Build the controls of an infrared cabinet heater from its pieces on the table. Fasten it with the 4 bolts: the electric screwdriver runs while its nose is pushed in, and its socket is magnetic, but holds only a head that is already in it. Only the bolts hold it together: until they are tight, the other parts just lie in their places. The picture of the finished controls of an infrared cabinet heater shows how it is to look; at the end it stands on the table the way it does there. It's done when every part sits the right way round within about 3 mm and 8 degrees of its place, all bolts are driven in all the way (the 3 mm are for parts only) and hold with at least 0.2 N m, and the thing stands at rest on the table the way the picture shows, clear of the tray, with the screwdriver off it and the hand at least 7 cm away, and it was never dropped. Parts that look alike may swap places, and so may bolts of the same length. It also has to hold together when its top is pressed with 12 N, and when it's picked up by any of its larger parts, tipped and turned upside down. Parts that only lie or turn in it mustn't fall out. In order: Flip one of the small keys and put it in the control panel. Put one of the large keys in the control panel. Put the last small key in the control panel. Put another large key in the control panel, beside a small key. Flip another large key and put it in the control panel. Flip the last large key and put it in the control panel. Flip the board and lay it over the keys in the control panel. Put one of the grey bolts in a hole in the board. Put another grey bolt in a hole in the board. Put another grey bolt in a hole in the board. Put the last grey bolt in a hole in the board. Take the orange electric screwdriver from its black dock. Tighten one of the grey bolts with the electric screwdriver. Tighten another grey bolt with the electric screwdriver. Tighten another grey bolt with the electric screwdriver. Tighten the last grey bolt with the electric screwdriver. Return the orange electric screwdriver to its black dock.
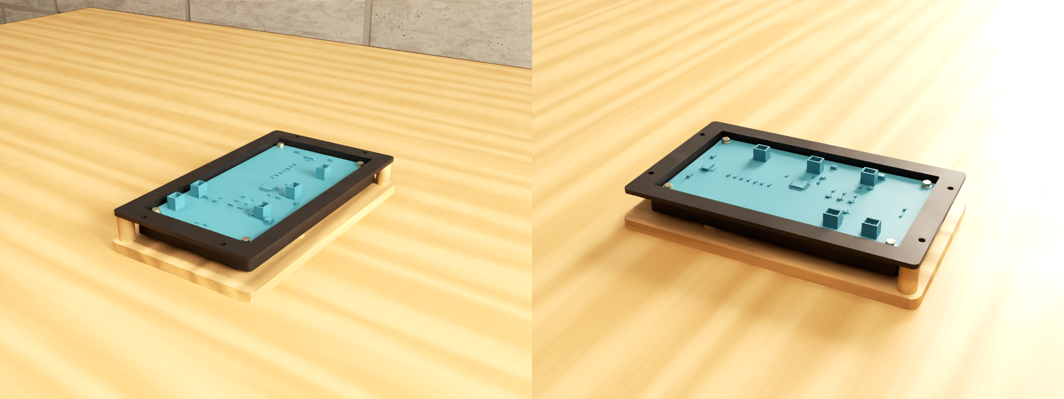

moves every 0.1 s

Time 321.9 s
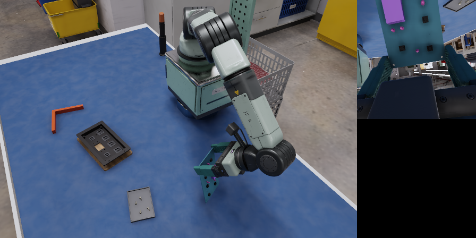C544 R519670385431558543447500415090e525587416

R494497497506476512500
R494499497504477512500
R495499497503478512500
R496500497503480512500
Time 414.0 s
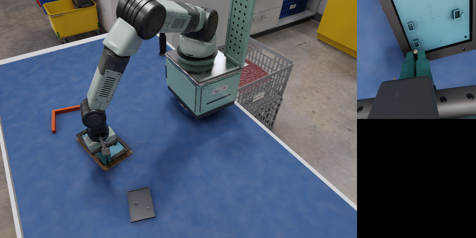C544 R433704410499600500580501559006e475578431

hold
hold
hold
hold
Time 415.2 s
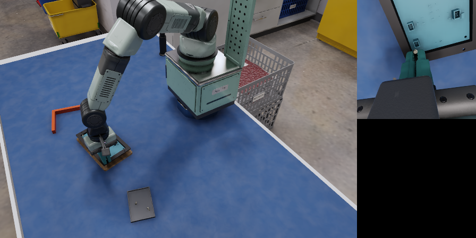C544 R433704410499600500581501559006e475578431

hold
hold
R500499501
R500497501
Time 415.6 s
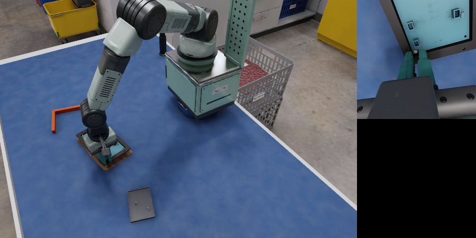C544 R434704410499600500580501559010e476578431

R500495500
R500493500
R500491500
R500491500
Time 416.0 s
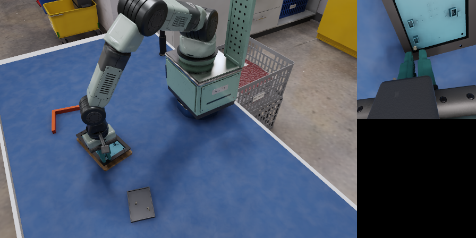C544 R434701410499600500580501559010e476576432

R500493500500500500516
R499495500
R499497500
hold
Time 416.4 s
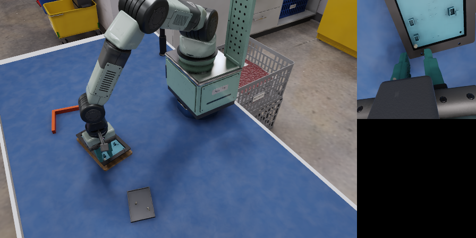C544 R433699410499600500580501559026e477575432

R500499500
hold
R500500500
hold
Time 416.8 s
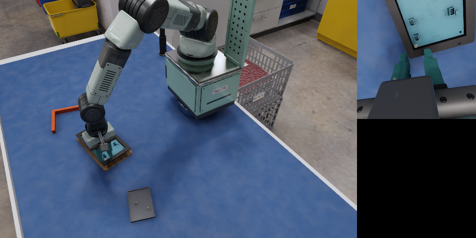C544 R433699410499600500580501559026e477575432

hold
hold
hold
hold
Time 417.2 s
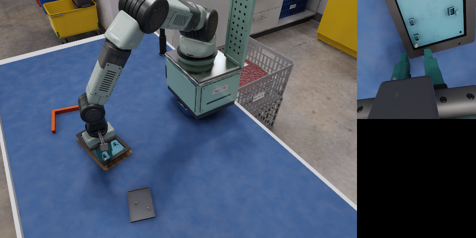C544 R433699410499600500581501559026e477575432

hold
hold
hold
hold
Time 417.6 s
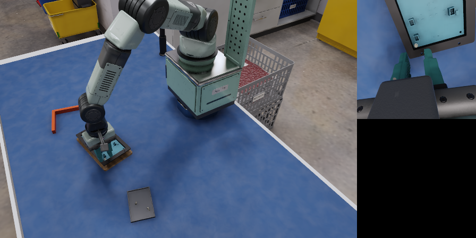C544 R433699410499600500581501559026e477575432

hold
hold
hold
hold
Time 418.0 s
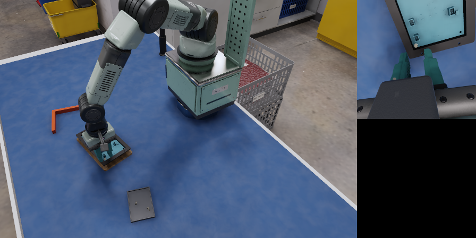C544 R433699410499600500581501559026e477575432

hold
hold
hold
hold
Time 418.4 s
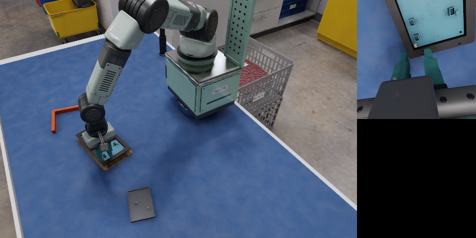C544 R433699410499600500581501559026e477575432

hold
hold
hold
hold
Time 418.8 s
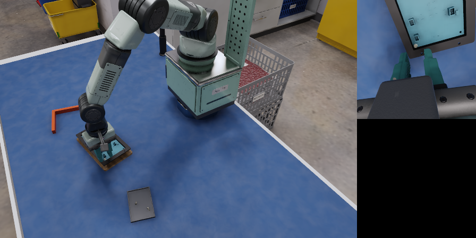C544 R433699410499600500581501559026e477575432

hold
hold
hold
hold
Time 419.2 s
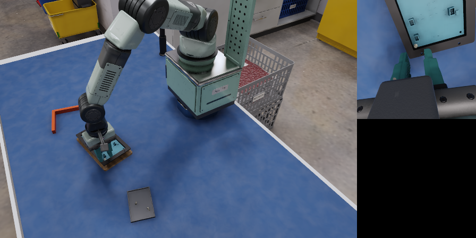C544 R433699410499600500581501559026e477575432

hold
hold
hold
hold
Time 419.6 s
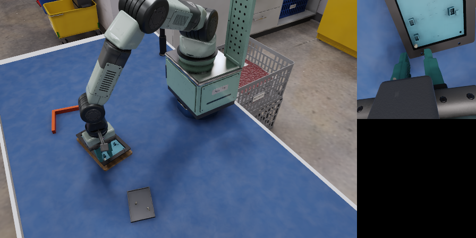C544 R433699410499600500581501559026e477575432

hold
hold
hold
hold
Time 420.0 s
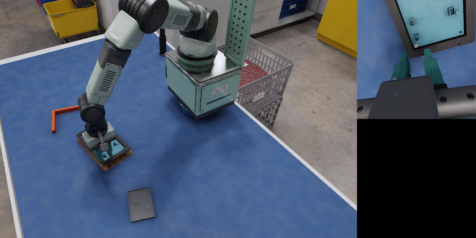C544 R433699410499600500581501559026e477575432

hold
hold
hold
hold
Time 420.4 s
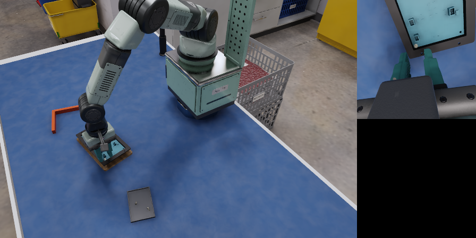C544 R433699410499600500581501559026e477575432

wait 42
R501496498
R503490496
R508488488
R514491478500501499500
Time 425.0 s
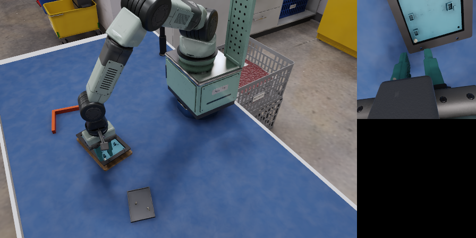C544 R435696408499600500581501559026e480573432

R520496467500502499500
R525501461500503500500
R527505458500503500500
R527508457
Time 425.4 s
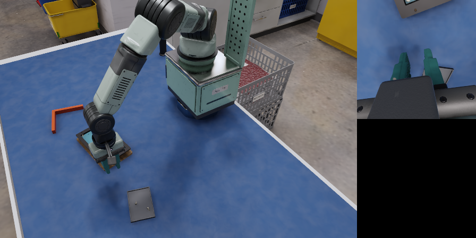C544 R445696393500600500583500556026e489577425

R523510463500502500500
R520511470500502500500
R514509477
R510507483
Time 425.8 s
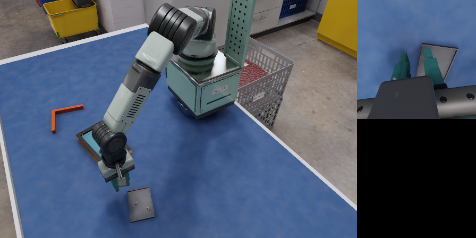C544 R453700380500600501584500554026e496584420

R505504490
hold
hold
R500499500
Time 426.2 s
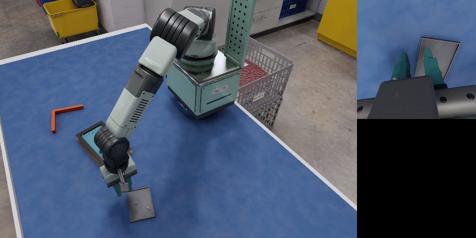C544 R454701377500600500584500554026e497586419

hold
hold
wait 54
R501494499500502500500
R503489497501505500500
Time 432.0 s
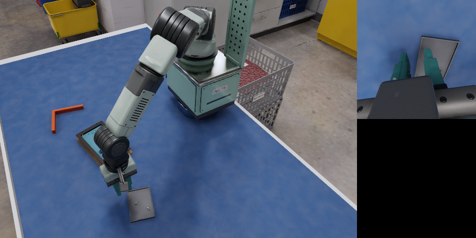C544 R455700377500600500584500553026e497585419

R507492493502511500500
R511500489502518501500
R515507487503523501500
R517509484503526501500
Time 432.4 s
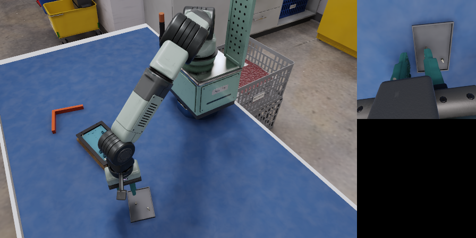C544 R459699373499600503594500533026e503588417

R516511485503524501500
R513512488503518501500
R508513493502511500500
R503512497
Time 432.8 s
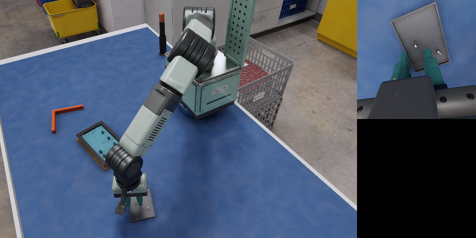C544 R464705368500600508600500505026e508597414

R500507499
hold
hold
R500500500
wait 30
R500500500500500500492
R500502500
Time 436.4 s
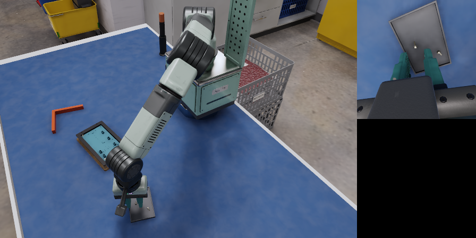C544 R464706368500600508600500506026e507598413

R500504500
R500506500499499500493
R500506500
R500506500
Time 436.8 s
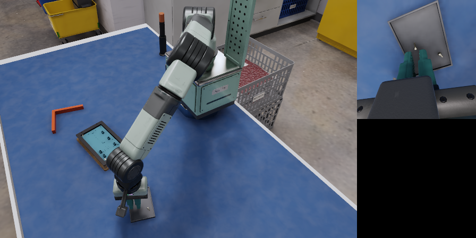C544 R464708368500600507600500506012e507599413

R500506500500499501500
R500506500
R500506501
R500506501
